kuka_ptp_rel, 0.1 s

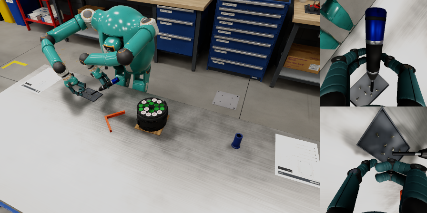R joints 72 53 -69 97 92 -73 -70, 430 -119 39, -19 27 -94, -54 78 33, 0, tips 0 0 146, 12 11 108, -12 11 109. L joints 97 25 -88 99 -81 96 129, 316 33 86, -25 36 -90, 82 57 0, 28, tips 0 23 145, 12 -22 146, -12 -22 146. Torso joints 460. Base. Camera 1305 875 1007, -68 -31 -67, -41 91 -1

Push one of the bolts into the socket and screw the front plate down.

R: PTP_REL {A1 -0.16, A2 -0.06, A3 -0.10, A4 0.58, A5 -0.34, A6 0.20, A7 0.61}
L: PTP_REL {A1 -0.03, A2 -0.33, A3 -0.05, A4 -0.51, A5 -0.08, A6 -0.02, A7 -0.19}
L: GRIP(13.5)
